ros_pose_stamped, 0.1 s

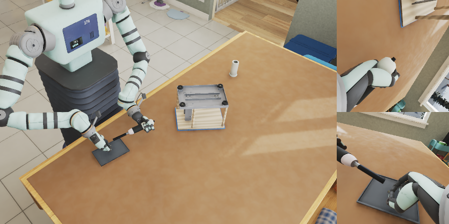R 418 -195 782, 7 50 -86, 91 -39 -15, 0, tips 15 34 90, 16 45 91, 5 38 52. L 538 -45 860, 89 -34 29, -33 -6 94, 0, tips 30 -55 85, 17 -30 59, 5 -29 59. Base. Camera 1162 -674 1892, -44 54 -72, 77 64 1
right_pose: {position: {x: 0.4176, y: -0.1952, z: 0.7825}, orientation: {x: -0.816, y: -0.515, z: -0.171, w: 0.200}}
right_gripper: {position: 0.0000}
right_thumb: {thumb_x: 0.0149, thumb_y: 0.0341, thumb_z: 0.0899}
right_index: {index_x: 0.0158, index_y: 0.0449, index_z: 0.0912}
right_middle: {middle_x: 0.0054, middle_y: 0.0379, middle_z: 0.0522}
left_pose: {position: {x: 0.5381, y: -0.0450, z: 0.8600}, orientation: {x: 0.520, y: 0.293, z: 0.511, w: 0.619}}
left_gripper: {position: 0.0000}
left_thumb: {thumb_x: 0.0303, thumb_y: -0.0550, thumb_z: 0.0855}
left_index: {index_x: 0.0165, index_y: -0.0300, index_z: 0.0594}
left_middle: {middle_x: 0.0045, middle_y: -0.0290, middle_z: 0.0591}
base: {forward: 0.0000, left: 0.0000, turn_left: 0.000}

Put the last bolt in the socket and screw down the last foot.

right_pose: {position: {x: 0.4173, y: -0.1945, z: 0.7891}, orientation: {x: -0.811, y: -0.504, z: -0.174, w: 0.241}}
right_thumb: {thumb_x: 0.0152, thumb_y: 0.0385, thumb_z: 0.0876}
right_index: {index_x: 0.0166, index_y: 0.0408, index_z: 0.0885}
right_middle: {middle_x: 0.0054, middle_y: 0.0372, middle_z: 0.0527}
left_pose: {position: {x: 0.5382, y: -0.0451, z: 0.8603}, orientation: {x: 0.520, y: 0.295, z: 0.510, w: 0.618}}
left_thumb: {thumb_x: 0.0281, thumb_y: -0.0639, thumb_z: 0.0794}
left_index: {index_x: 0.0178, index_y: -0.0380, index_z: 0.0406}
left_middle: {middle_x: 0.0047, middle_y: -0.0399, middle_z: 0.0470}
base: {forward: 0.0000, left: 0.0002, turn_left: 0.000}
